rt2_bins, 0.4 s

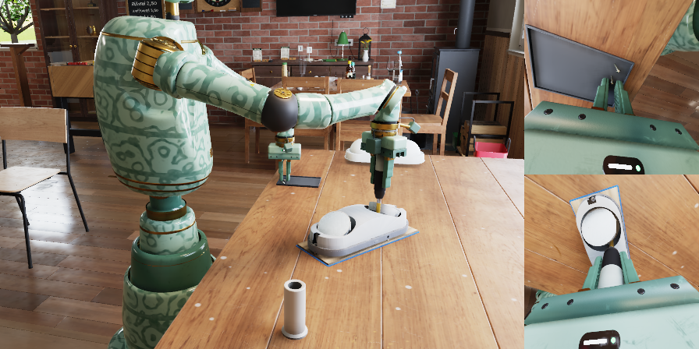R 602 -251 156, -2 -4 -100, 50 -87 3, 30. L 389 198 16, 0 0 -100, -99 16 0, 12. Base. Camera 285 -1315 542, 1 95 -32, 100 -2 -2

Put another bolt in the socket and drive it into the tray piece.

0 128 129 125 128 128 128 255 128 128 128 128 128 128 241 128 128 128
